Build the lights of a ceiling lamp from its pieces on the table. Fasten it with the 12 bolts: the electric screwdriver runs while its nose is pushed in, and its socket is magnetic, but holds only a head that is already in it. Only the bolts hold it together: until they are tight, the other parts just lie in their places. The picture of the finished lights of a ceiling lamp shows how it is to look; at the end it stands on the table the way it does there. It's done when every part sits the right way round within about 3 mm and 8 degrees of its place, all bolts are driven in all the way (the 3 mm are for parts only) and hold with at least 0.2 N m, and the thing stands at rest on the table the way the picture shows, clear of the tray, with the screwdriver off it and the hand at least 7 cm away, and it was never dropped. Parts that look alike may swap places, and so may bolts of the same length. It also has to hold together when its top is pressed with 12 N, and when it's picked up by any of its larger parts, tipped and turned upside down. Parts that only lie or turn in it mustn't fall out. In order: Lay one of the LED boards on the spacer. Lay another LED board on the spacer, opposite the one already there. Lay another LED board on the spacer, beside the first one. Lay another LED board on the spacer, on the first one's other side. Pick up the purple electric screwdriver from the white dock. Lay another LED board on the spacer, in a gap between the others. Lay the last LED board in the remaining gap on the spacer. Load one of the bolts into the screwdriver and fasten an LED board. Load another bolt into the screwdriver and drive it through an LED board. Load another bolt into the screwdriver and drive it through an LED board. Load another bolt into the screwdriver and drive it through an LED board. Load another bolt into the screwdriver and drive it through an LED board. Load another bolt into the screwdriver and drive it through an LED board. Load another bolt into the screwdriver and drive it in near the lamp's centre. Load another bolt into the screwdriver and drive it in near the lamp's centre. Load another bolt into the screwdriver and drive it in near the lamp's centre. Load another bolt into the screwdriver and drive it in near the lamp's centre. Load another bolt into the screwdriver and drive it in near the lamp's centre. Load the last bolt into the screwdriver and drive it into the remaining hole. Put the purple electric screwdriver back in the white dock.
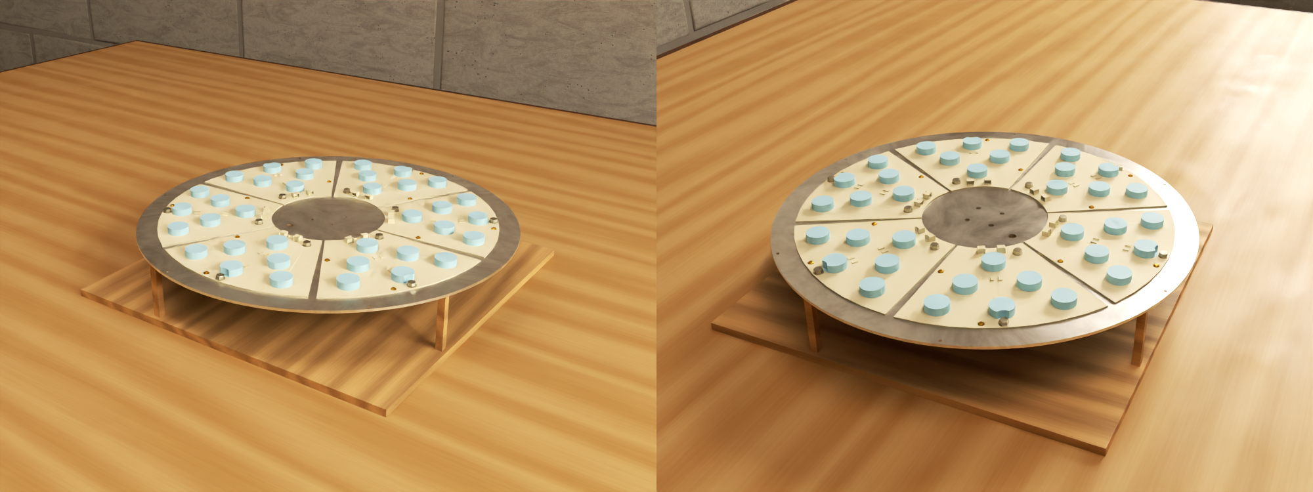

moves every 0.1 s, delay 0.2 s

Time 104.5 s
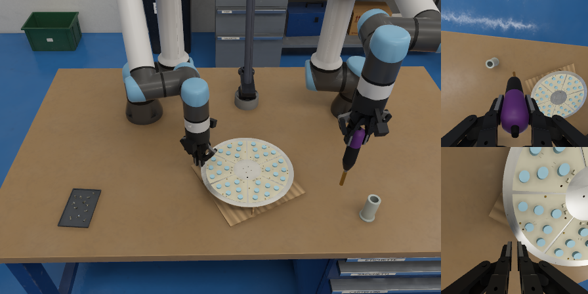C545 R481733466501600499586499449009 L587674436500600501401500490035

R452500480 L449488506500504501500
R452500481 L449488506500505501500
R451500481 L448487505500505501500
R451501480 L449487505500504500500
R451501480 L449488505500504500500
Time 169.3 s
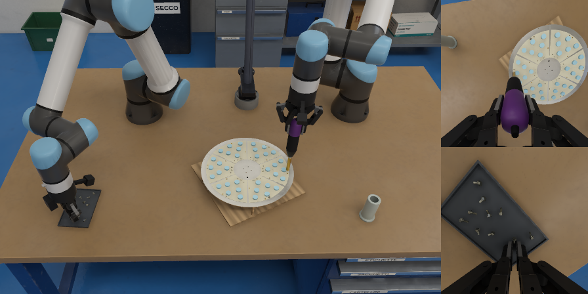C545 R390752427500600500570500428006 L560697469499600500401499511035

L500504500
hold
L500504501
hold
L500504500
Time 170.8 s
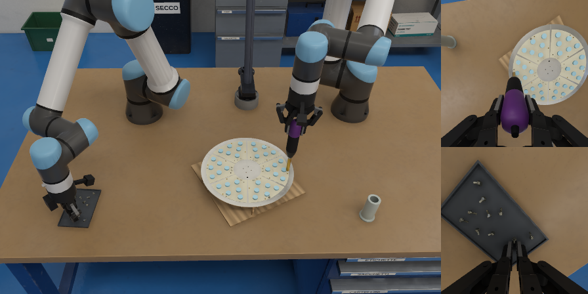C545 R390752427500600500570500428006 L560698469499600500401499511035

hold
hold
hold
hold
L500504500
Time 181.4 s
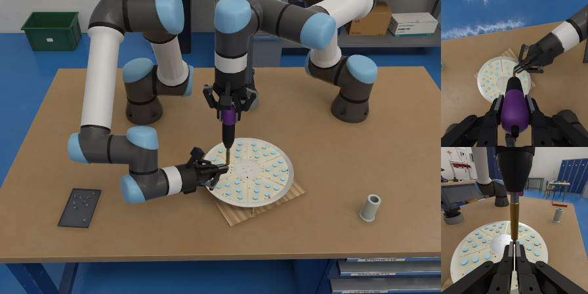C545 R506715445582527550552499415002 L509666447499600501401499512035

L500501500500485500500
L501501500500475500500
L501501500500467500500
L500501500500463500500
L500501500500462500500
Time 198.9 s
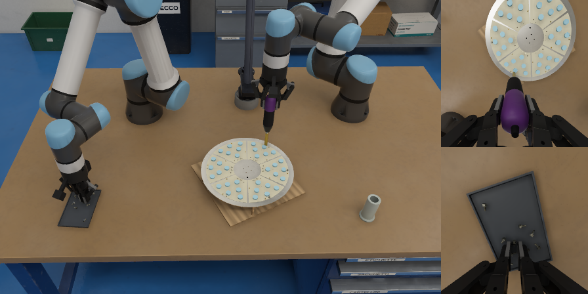C545 R394751445499600500406499535010 L544697499499600499401499511035

hold
hold
hold
L500504500
hold
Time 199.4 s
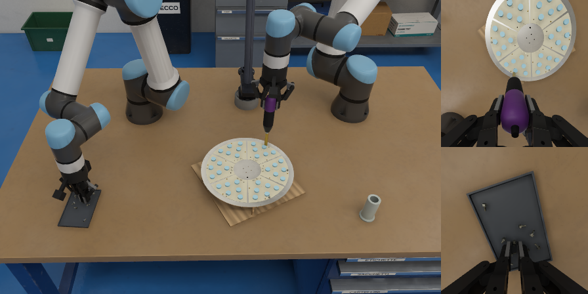C545 R394751445499600500406499535010 L544698499499600500401499511035

hold
L500504501
hold
hold
L501504500
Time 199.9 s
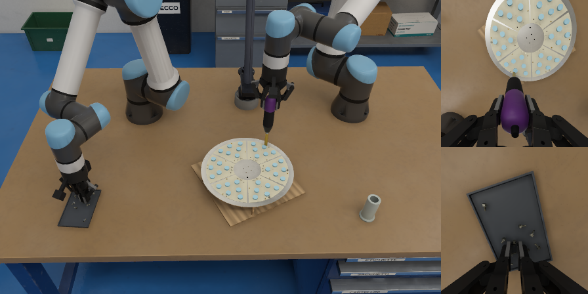C545 R394751445499600500406499535010 L544698499500600500401500511035

hold
hold
L500504501
hold
hold
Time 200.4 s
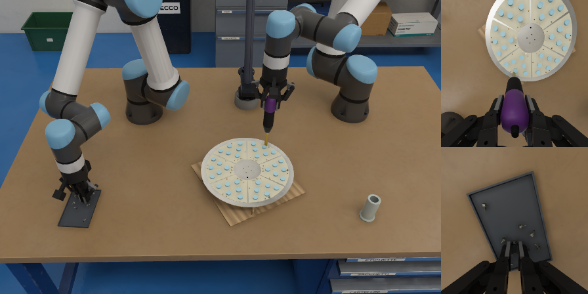C545 R394751445499600500406499535010 L544698499499600500401499511035

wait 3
L500505500
hold
hold
L501504501
hold
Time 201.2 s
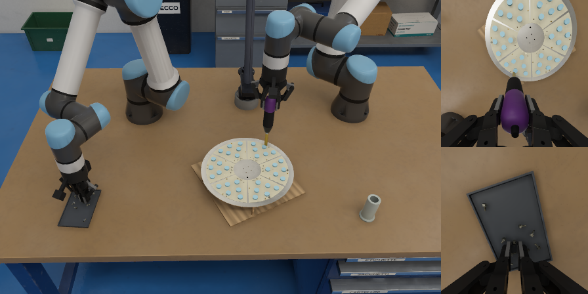C545 R394751445499600500406499535010 L544698499500600500401500511035

hold
hold
L500505500
hold
hold
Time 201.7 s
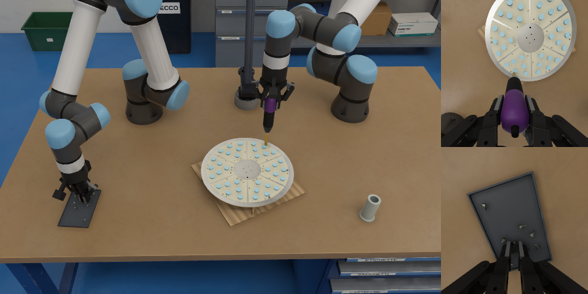C545 R394751445499600500406499535010 L544698499499600500401499511035

L500504501
L500502501
L500500501
L501499500
L501498500500498500500
L500498500
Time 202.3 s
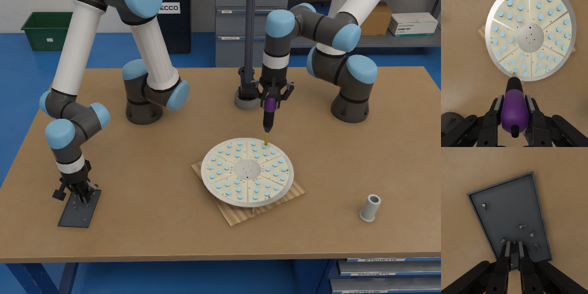C545 R394751445499600500406499535010 L544697499499600500401500511035

L500498500
L500497500500499500500
L500495500
L500494500
L500495500
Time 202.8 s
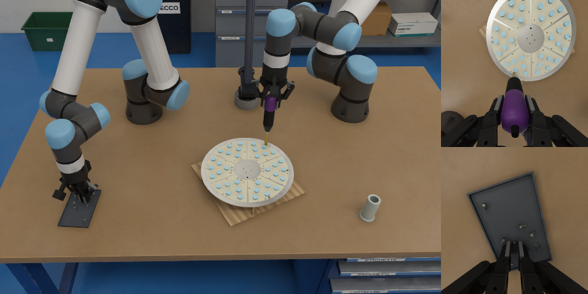C545 R394751445499600500406499535010 L544697499499600500400499509035

hold
hold
hold
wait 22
R500500500500500499490
hold
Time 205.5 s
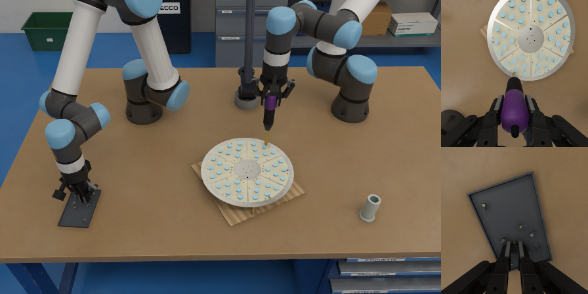C545 R394751445499600500406499535010 L544696499499600500400499509035

R500500500500500500500
hold
hold
R500497500
R500493499
R500492494500497500500
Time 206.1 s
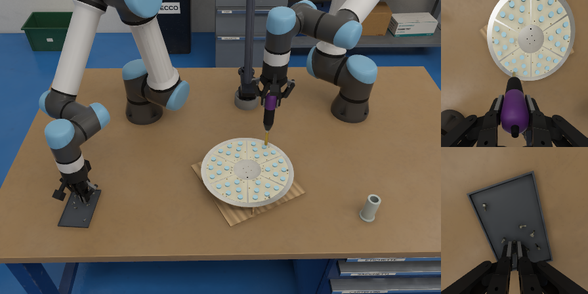C545 R394751445500600500406500535006 L544696499499600500400499509035

R502495488500494500500
R503498483500490500500
R502500480500487500500
R501502482500489500500
R502504487500493500500
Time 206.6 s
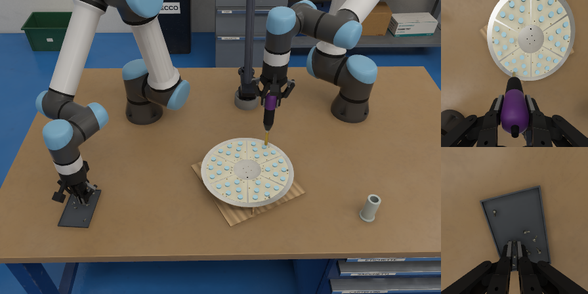C545 R395748439499600500403499524006 L544695499499600500400499509035

R501506494
R500507498
R500504500
R500501500
hold
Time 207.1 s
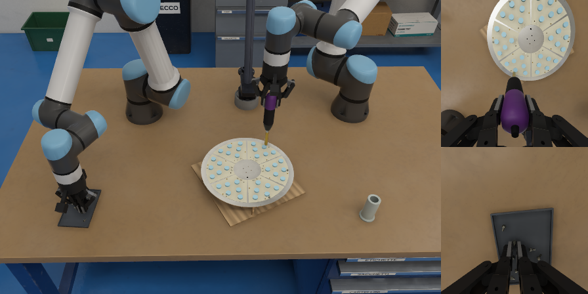C545 R395751434499600500401499515006 L544696499499600500400499509035

hold
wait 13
R500500500500500500514
R500500500500500500504
hold
R500497500
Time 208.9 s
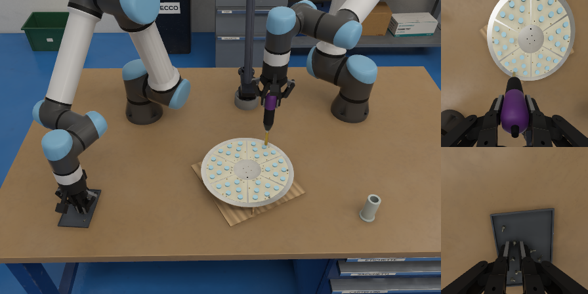C545 R395751435499600500401499515008 L544696499499600500400499509035

R500494500
R500492502500499500500
R501493505
R501496505
hold
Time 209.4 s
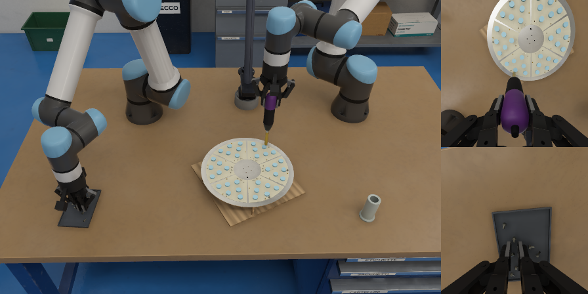C545 R395748436499600500401499514010 L544696499499600500400499509035

hold
R500500500500500500503
hold
R500500500500500500493
hold
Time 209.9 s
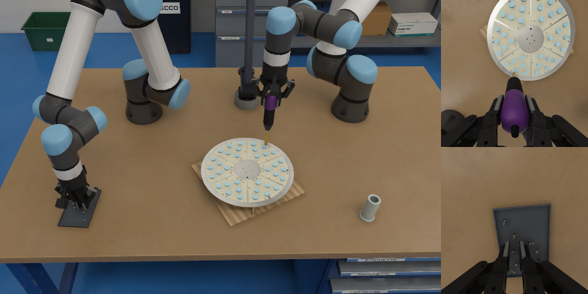C545 R395748436499600500401499514013 L544696499499600500400499509035

hold
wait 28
R500501500
R500503500500501500500
R500505500500502500500
R500505500
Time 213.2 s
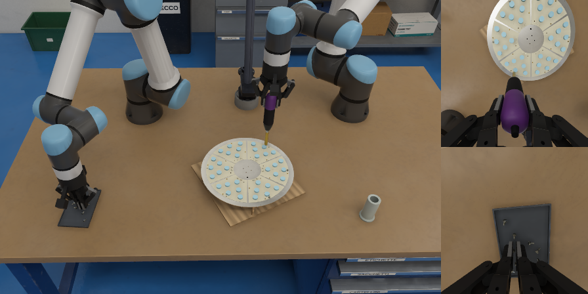C545 R395748436499600500401499515004 L544696499499600500400499509035

R501505500500501500500
R501505500
R500504500
hold
R500501500
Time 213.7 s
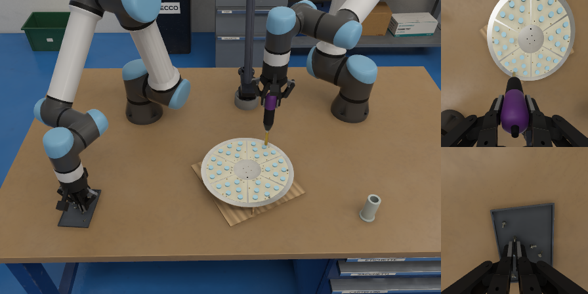C545 R396751436499600500401499517004 L544696499499600500400499509035

hold
hold
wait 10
R499500499
R498500499
R498500499
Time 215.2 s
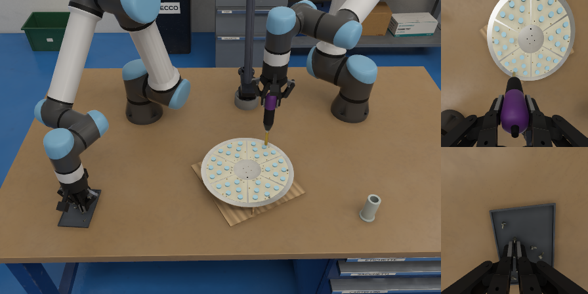C545 R395752436499600500401499517004 L544696499499600500400499509035

R499500499
hold
R500500500500501500495
hold
hold
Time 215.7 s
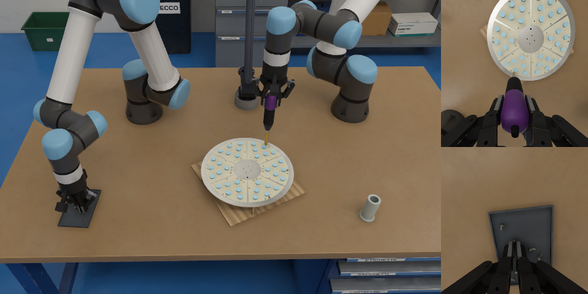C545 R395752436499600500402499517002 L544696499499600500400499509035

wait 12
L500498500
R500496500500499500500 L500493499
R502490500500498500500 L498486497
R511484500497495500500 L492478488
R522480500494489500500 L485473478
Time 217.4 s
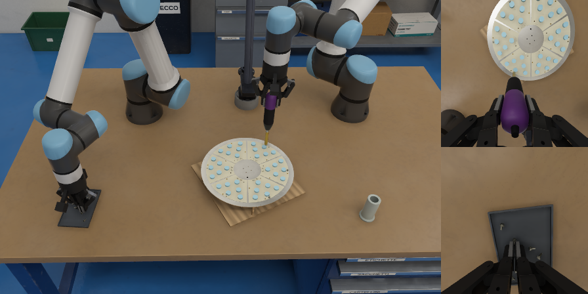C545 R395750436499600500401499517002 L544694499499600500400499509035

R533480500490482500500 L480472469
R543482500487477500500 L476475463500501500500
R547485501485474498500 L475476460
R548487501484472496500 L475477459500501500500
R550487501484470494500 L474476459
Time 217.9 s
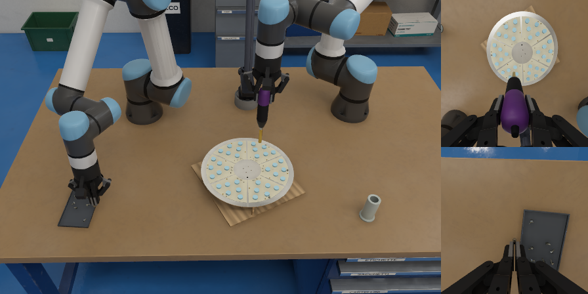C545 R412740436501599483401499486002 L534680484500600500400500510035

R550486502485470492500 L474476461
R549486502486471490500 L475475461
R550487502487471488500 L475476461500501501500
R550487502488471486500 L476478462
R550486502489470485500 L477481464
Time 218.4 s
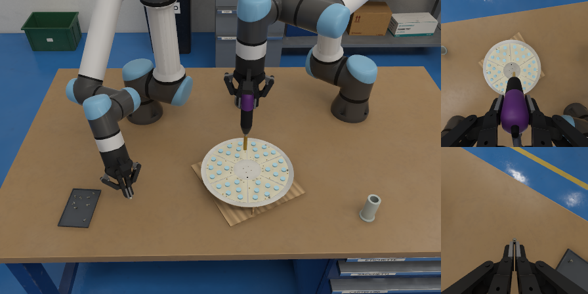C545 R439733437528589464423499436002 L520667461500600500401500511035

R550486503491470484500 L482489470
R550485503493470484500 L487498478
R549485503495470483500 L493505489
R549485504496470482500 L497508496
R549485504498471482500 L500505499
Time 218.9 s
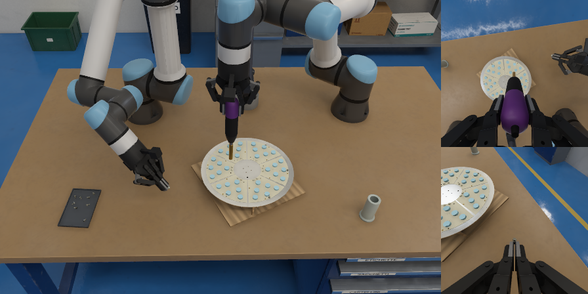C545 R467726438567571477469499405002 L510661446499600500401499511035

R547485504501471482500
R546486505503470482500
R545487506504471483500
R538490507505474485500
R530493507506477487500
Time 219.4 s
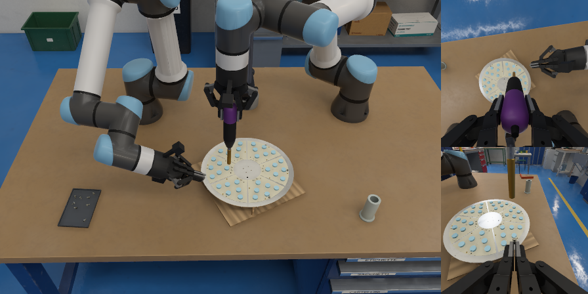C545 R494718441587545521524499403002 L510663445499600500401499511035

R520495506505484490500 L499499500
R511498504504490494500
R505500502
hold
R500500500 L500499500
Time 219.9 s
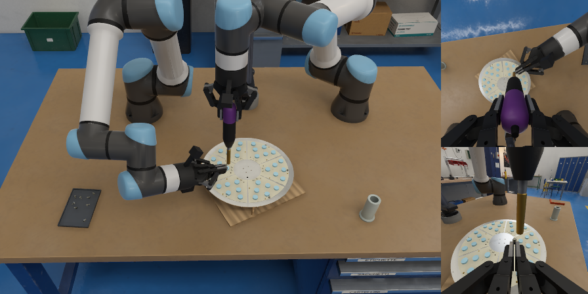C545 R506715445582528550552499415002 L510663445499600500401499511035

hold
hold
R500500499
hold
hold
hold
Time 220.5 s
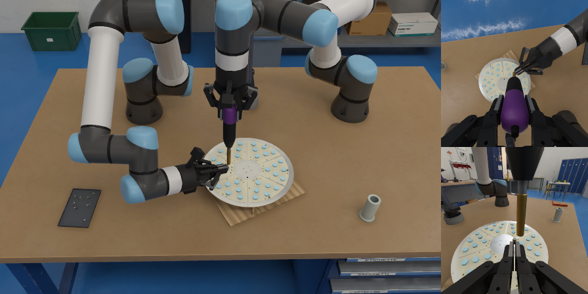C545 R506715445582527550552500415002 L510663445499600500401499511035

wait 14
R500500500502500500500
R500501501506501500500
R501501501512502499500
R501501501519503499500
R501501501525503500500
R501500500529503501500
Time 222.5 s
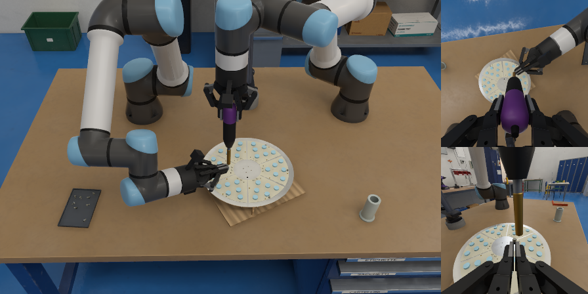C545 R506715445583520551550511414002 L510663445499600500401499511035

R501501500531501501500
R500501501532500502500
R500501501530499503500
R501501500528498503500
R501501501522497502500
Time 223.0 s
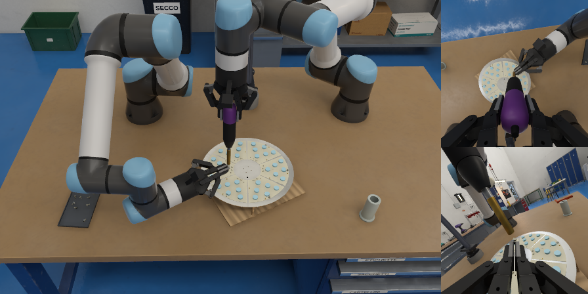C545 R507715446585495552545557432002 L510663445499600500401499511035

R501502501515498502500
R501502500508499501500
hold
R500500500500500500514
hold
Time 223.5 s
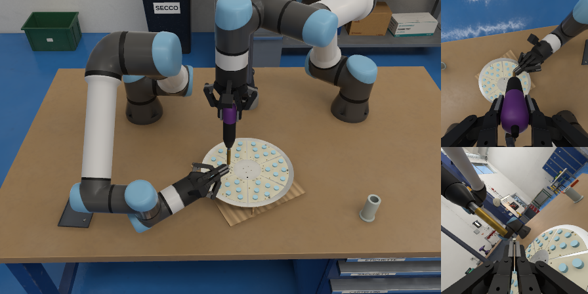C545 R507716446584483552545576453002 L510663445499600500401499511035

R500500500500500500495
hold
hold
hold
hold
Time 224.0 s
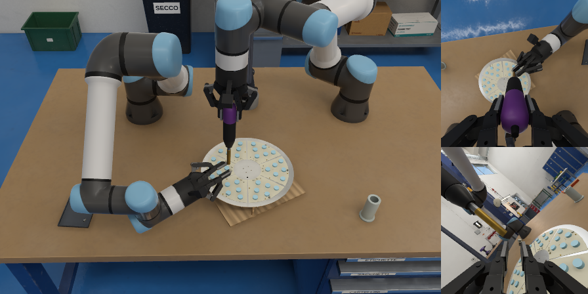C545 R507716446584483552545576453020 L510663445499600500401499511035

hold
hold
hold
hold
R500500500497501499500
R500499500493501497500
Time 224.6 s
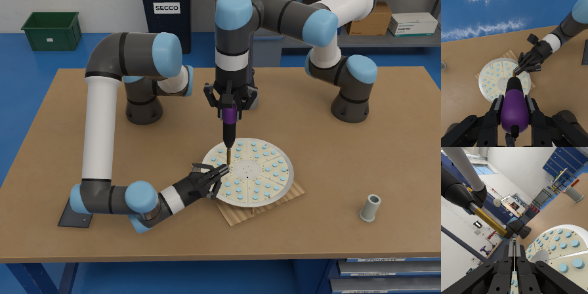C545 R507716446584483552545576453002 L510663445499600500401499511035

R500499500486502494500
R500499500477504490500
R499499499471505488500
R499499499468504488500
R500500500468503489500
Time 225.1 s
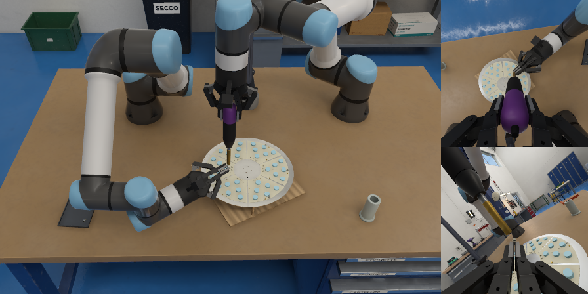C545 R507716446585488552551549429002 L510663445499600500401499511035

R500499500470502491500
R499499500477501494500
R499500500485501496500
R500500500492500498500
R500500500497500500500
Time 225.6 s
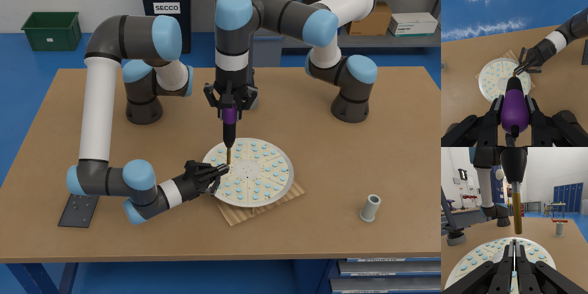C545 R507716445585499552552502415002 L510663445499600500401499511035

hold
R500500500
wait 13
L500499501
L499501503
L499502504
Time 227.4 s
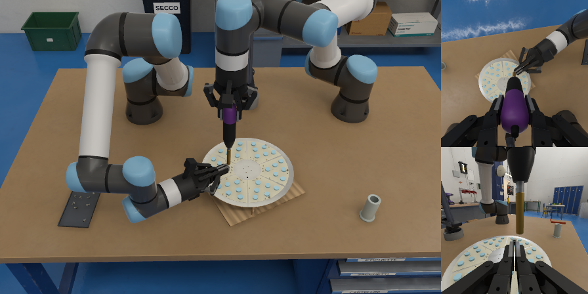C545 R507716445585500552552500415002 L510663445499600500401499511035

L499503505
L499503504
R500499500 L499503502
L500502500
L500501500
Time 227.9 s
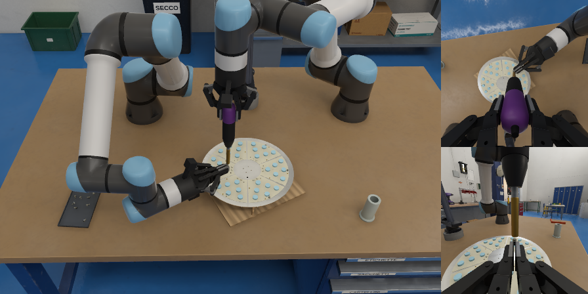C545 R507715445585500552552500415002 L509665447499600500401499511035

L500501500
hold
L499501499
L498501499
L498501499500497500500
L499501500500490500500
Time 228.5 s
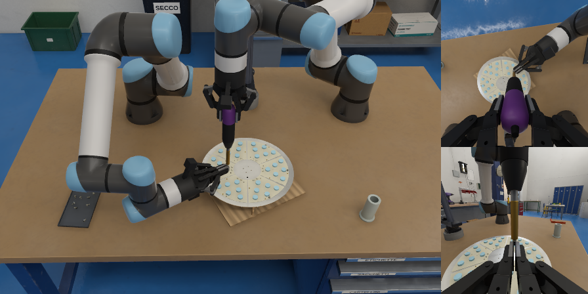C545 R507716445585501552552500415002 L509666447499600500401499511035

L501501500500480500500
L501501500500470500500
L501501500500464500500
L500501500500462500500
L500501500501462500500
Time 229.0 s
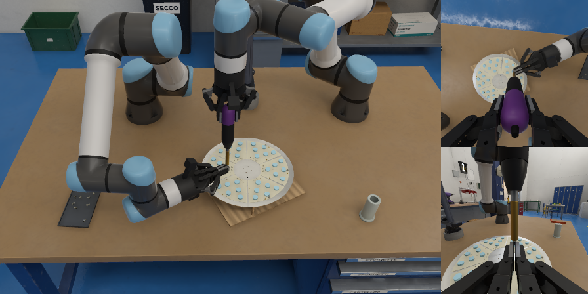C545 R507716445585501552552500415002 L509666447499600500403499475035

L500501499501462500500
L500501500501462499500
L500501500501462499500
L501501500501468500500
L501501500501483500500
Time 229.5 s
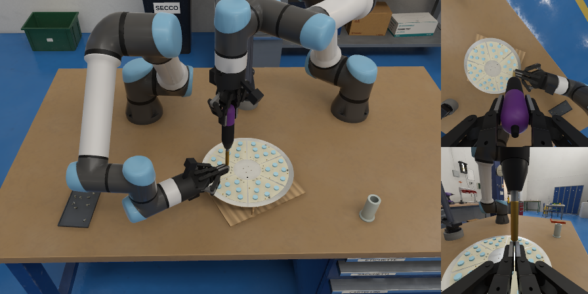C545 R507716445585501552552500415001 L509666446499600500445499416035

hold
L500501501
hold
hold
hold
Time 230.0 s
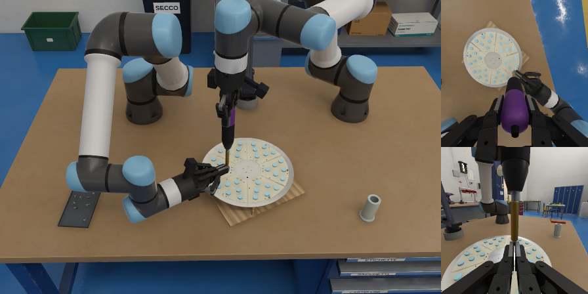C545 R507716445585501552552500415002 L509666446499600500465499406035

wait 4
L500499500
L500495500
L501492499500500499500
L503489497
L502493497
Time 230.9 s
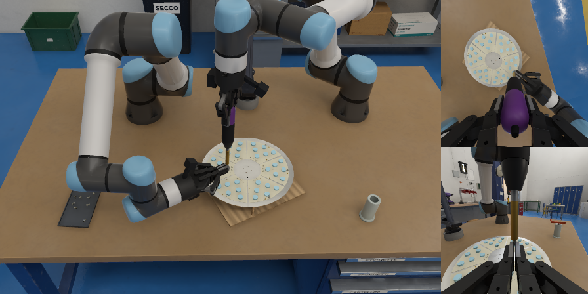C545 R507715445585501552552500415002 L509665446500600500465500406035

R500501500 L501499498
hold
hold
hold
hold
